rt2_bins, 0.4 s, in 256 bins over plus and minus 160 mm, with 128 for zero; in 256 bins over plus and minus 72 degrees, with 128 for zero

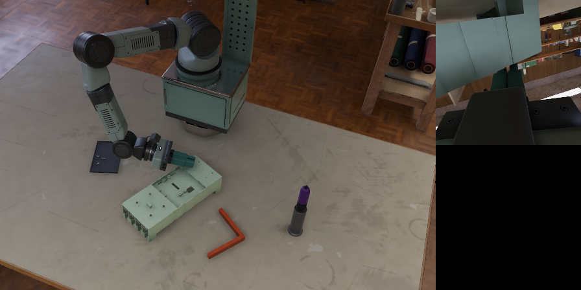R 299 72 91, -25 95 -21, -97 -25 1, 6. Camera 1345 531 1347, -66 -23 -72, -37 93 4

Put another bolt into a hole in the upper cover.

0 129 129 127 128 128 128 255
